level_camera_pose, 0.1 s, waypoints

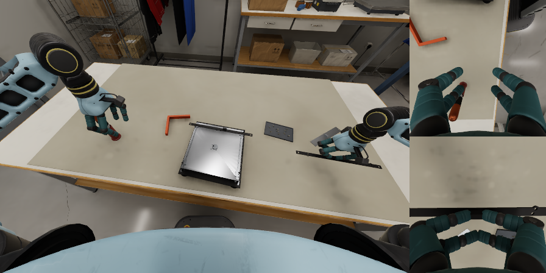R 506 504 258, 0 100 1, -98 0 21, 12, tips 19 -15 108, 19 12 108, -19 5 107, -19 -5 107. L -303 356 297, -1 100 0, -18 0 -98, 50, tips 19 33 131, 19 -33 131, -19 -33 131, -19 33 131. Base. Head 0 55. Camera 607, 0 82 57, 100 0 0
R627626314500600501402500521012t500500500i500500500m500500500r500500500 L424589324499600500482500402050t500500500i500500500m500500500r500500500 B500500500 E500500

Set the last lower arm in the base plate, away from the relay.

R622616314500600500400500509000t500508496i500487490m500490491r500510491 L424589324500600500482500402050 B500499500 E497500
